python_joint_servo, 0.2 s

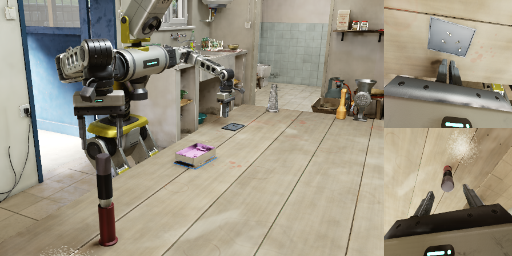R joints 112 69 -98 40 -94 103 21, 397 -653 265, 0 -1 -100, -78 -62 0, 70. L joints 97 106 -115 120 -101 75 10, 262 456 63, 1 0 -100, -11 -99 0, 7. Torso joints 373. Base. Camera 967 -1302 553, -44 85 -29, 89 46 1
right.servo_j([1.946, 1.211, -1.719, 0.704, -1.647, 1.800, 0.367])
right.gripper.move(0.070)
left.servo_j([1.693, 1.843, -2.014, 2.091, -1.763, 1.308, 0.169])
left.gripper.move(0.007)
torso.move(0.373)
base.move(0.000, 0.000, 0.000)

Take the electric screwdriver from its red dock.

right.servo_j([1.946, 1.212, -1.719, 0.705, -1.648, 1.800, 0.368])
left.servo_j([1.687, 1.841, -2.018, 2.084, -1.769, 1.299, 0.168])
left.gripper.move(0.009)
